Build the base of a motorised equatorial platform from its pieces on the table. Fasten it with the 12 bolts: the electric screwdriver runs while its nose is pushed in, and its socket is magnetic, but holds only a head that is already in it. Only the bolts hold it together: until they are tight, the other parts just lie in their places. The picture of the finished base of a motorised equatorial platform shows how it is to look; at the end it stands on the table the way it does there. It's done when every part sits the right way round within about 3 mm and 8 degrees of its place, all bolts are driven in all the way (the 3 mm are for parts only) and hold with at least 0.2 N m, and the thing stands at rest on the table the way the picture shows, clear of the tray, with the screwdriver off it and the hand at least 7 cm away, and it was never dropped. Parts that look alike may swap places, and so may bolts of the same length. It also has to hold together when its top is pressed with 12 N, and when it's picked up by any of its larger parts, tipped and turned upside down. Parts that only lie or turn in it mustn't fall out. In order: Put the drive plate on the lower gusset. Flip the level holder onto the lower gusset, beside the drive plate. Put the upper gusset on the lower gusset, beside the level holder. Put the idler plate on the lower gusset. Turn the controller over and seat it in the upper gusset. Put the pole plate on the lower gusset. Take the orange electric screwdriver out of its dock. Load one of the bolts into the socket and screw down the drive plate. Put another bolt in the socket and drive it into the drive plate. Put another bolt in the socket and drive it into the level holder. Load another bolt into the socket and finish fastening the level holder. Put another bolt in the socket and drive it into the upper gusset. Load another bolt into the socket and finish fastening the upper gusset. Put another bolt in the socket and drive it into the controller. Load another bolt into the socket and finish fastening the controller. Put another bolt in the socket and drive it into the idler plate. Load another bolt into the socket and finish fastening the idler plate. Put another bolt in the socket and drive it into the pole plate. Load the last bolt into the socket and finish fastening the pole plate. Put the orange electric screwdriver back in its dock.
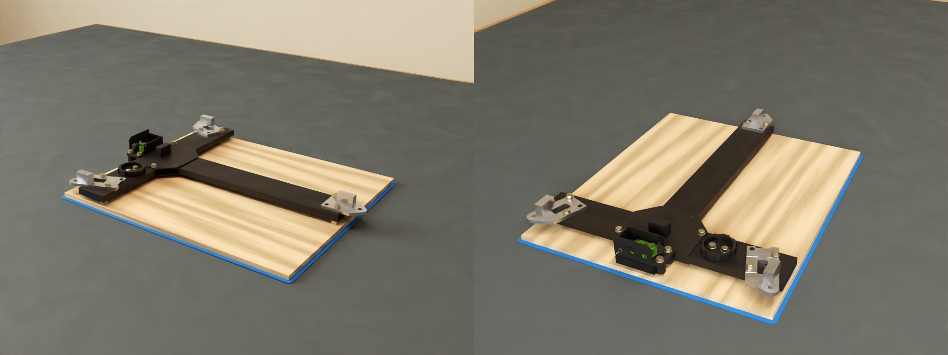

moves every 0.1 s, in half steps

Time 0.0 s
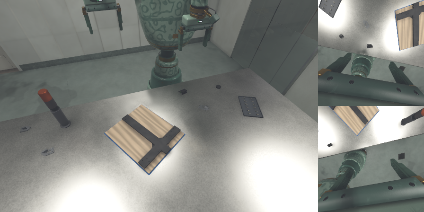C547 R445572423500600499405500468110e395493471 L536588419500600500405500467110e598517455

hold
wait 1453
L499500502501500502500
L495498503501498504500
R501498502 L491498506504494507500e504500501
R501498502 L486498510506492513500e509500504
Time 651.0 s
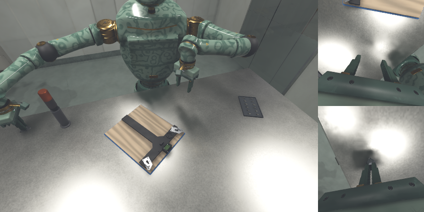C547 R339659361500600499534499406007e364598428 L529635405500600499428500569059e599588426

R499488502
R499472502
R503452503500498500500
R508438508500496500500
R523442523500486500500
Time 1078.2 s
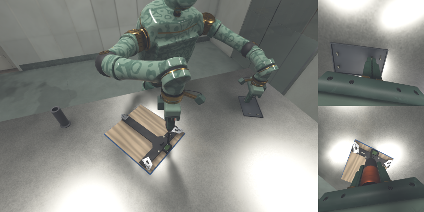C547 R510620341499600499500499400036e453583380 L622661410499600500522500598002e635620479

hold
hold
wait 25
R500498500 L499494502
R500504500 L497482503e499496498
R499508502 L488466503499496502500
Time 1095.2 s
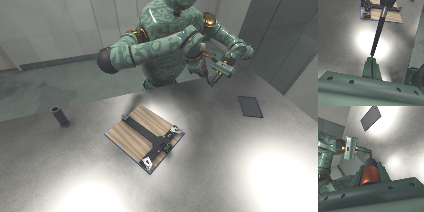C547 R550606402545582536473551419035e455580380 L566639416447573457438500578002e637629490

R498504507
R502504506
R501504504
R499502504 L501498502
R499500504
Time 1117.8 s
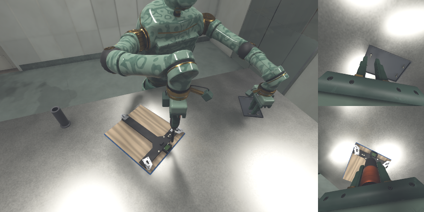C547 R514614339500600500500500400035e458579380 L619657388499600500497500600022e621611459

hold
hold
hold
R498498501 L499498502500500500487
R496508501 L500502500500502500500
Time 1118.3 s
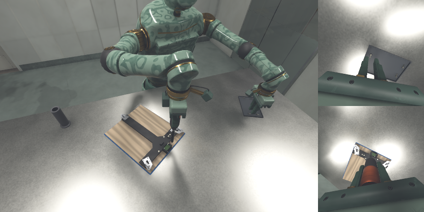C547 R514615339500600500500500400035e458579380 L619657388499600500497500600007e621611459

R494518502 L500504500
R494518500 L500504500498504501500
R496512499 L501504502
R498504501 L501504502500504500500
R499500502 L501504502
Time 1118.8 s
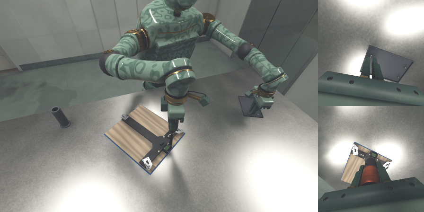C547 R513619338499600500500500400035e457582379 L619658388499600500500500600007e621612459

R502498501 L501506502500502500500
L501508502
R499496504 L501510502
R495496505 L501510502
R496496499 L501504502499502498500
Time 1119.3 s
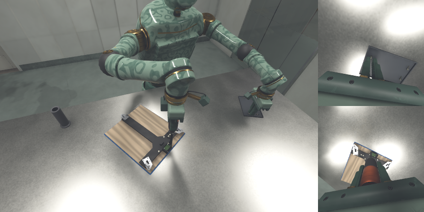C547 R513619339500600499500499400035e456582379 L619661388499600500501500600007e621614459

R501496496 L500500500499502498493
R505498503 L498500501500500500500
R502498508
R495498505
R492498500
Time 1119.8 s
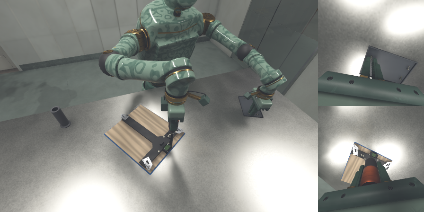C547 R513619339500600499500499400035e456582379 L619661388499600500501500600004e621614459

R497498497501500502500
R505498497
R503498503
R498498509
R497498505 L501500502
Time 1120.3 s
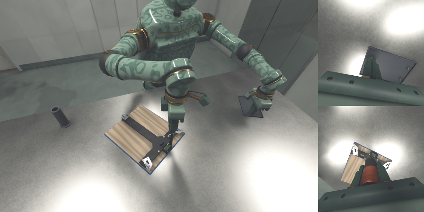C547 R513619339499600499500499400035e456582379 L619661388499600500501500600002e621614459

R498500499
hold
hold
hold
hold
hold
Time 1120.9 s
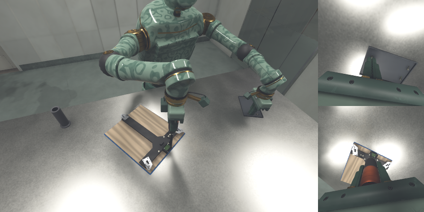C547 R513620338499600500500500400035e457583379 L619661388499600500502500600002e621614459

hold
hold
hold
hold
hold
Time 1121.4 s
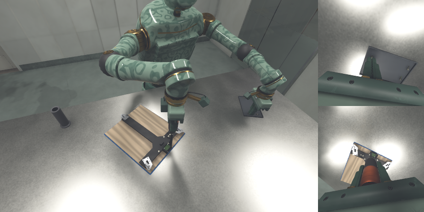C547 R513620338499600500500500400035e457583379 L619661388499600500502500600002e621614459

hold
hold
hold
hold
hold
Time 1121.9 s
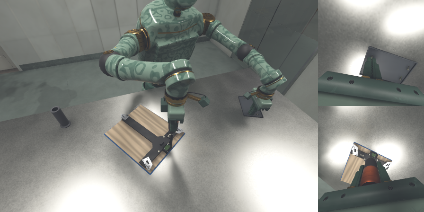C547 R513620338499600500500500400035e457583379 L619661388499600500502500600002e621614459

hold
hold
hold
hold
hold
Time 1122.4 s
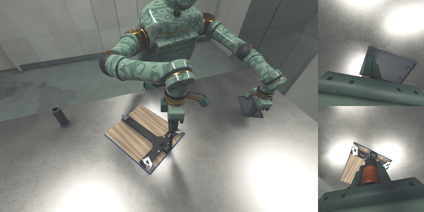C547 R513620338499600500500500400035e457583379 L619661388499600500502500600002e621614459

hold
hold
hold
hold
hold
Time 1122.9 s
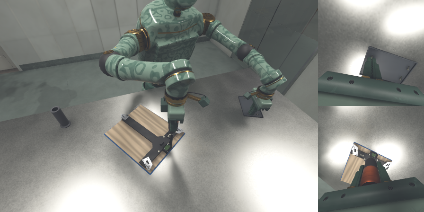C547 R513620338499600500500500400035e457583379 L619661388499600500502500600002e621614459

hold
hold
hold
hold
hold
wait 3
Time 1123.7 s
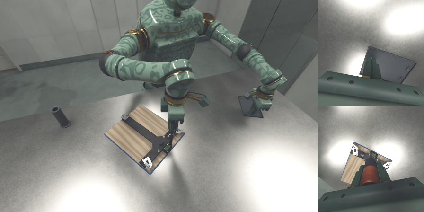C547 R513620338499600499500499400035e457583379 L619661388499600500502500600002e621614459

R499498502 L501490502
R499502502 L499476502
R499506502 L486460508497496505500
R498508501 L467452517495490512500
R498508501 L450454530495482520500
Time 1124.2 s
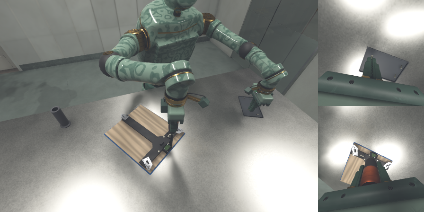C547 R513621338500600499500499400035e456584379 L616654390496600497498502600002e624612461

R498508501 L433464537493476529500
L421468544490472534500e538520550
L415468548491470536500
L415468548491470536500
R498506501 L415474546489470536500
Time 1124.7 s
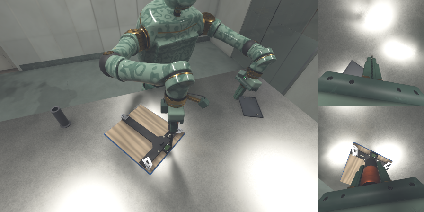C547 R513621338500600499500499400035e456584379 L594645401470594484470507595002e634616474

L415478546489470536500
L415484546491472536500
R498506501 L419488545490474534500
L425490543490474532500e502550545
L440492537490478525500
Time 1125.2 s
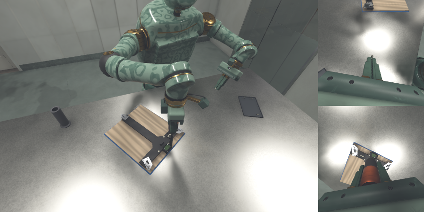C547 R513621338500600499500499400035e456584379 L572640413451579463444503583002e637627487

L455492526494484518500
L473494516497492511500
R498506501
hold
hold
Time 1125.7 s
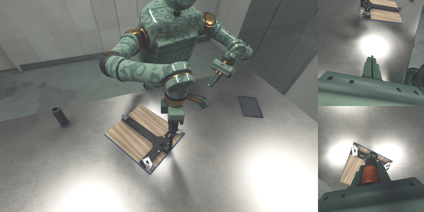C547 R513622338500600499500499400035e456584379 L566639417447573457438500578002e637631491

hold
hold
hold
R498506501
hold
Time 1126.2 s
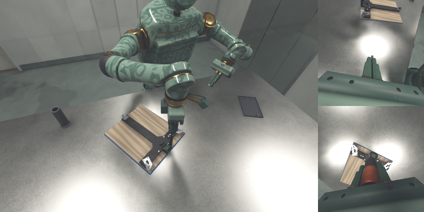C547 R513622338500600499500499400035e456584379 L566639417447573457438500578002e637631491

hold
hold
hold
hold
hold
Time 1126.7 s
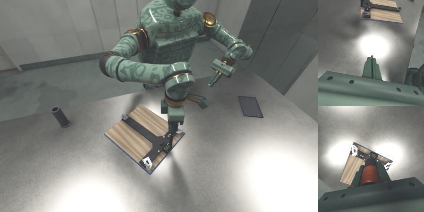C547 R513622338500600499500499400035e456584379 L566639417447573457438500578002e637630491

R498506501
hold
R498506501
hold
hold
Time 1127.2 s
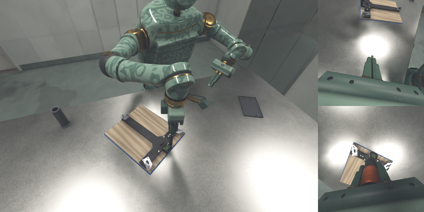C547 R513622338500600499500499400035e456584379 L566639417447573457438500578002e637630491

R498506501
hold
hold
hold
hold
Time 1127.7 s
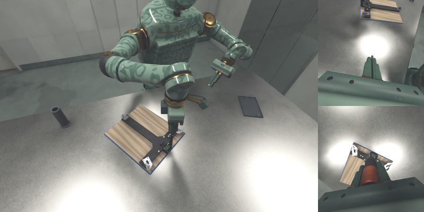C547 R513622338500600499500499400036e456584379 L566639417447573457438500578002e637630491

hold
R498506501
hold
hold
R498506501
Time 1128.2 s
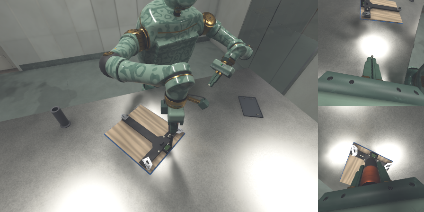C547 R513622338500600499500499400036e456584379 L566639417447573457438500578002e637630491

hold
hold
hold
R498508501
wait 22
R498506501
R498496501
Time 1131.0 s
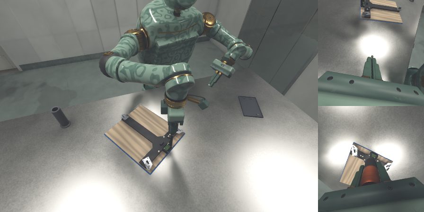C547 R513622338500600499500499400036e456584379 L566639417447573457438500578002e637630491

R498482501
R501464502
R501438504500500500500
R510438520503502497500
R521452540507506494500
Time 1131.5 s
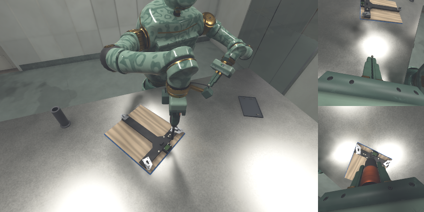C547 R515611341501600502499502400036e458578380 L565639417447573457438500578002e637630491

R533466560512510491500
R541476576517514485500
R547480583519516485500
R551480584521516484500
R552482585521516484500
